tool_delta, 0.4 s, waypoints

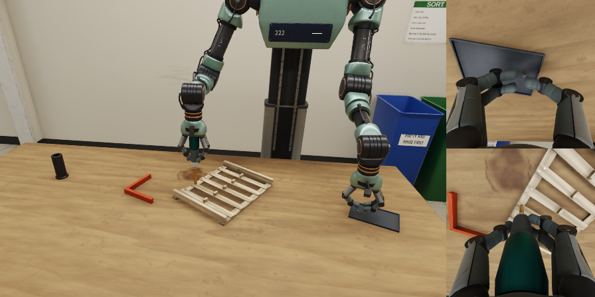R -100 474 923, -2 100 -1, 100 2 -9, 21, tips 0 -19 145, 12 20 146, -12 18 145. L 466 580 771, 11 99 6, -91 7 41, 9, tips 0 14 130, 12 -12 131, -12 -13 131. Base. Camera 605, 0 43 90, 100 -1 0

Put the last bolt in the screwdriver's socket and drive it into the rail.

R501500505500500500485t500522489i500482493m500485494 L502499501499503544499t500500500i500499500m500501500 B500500500
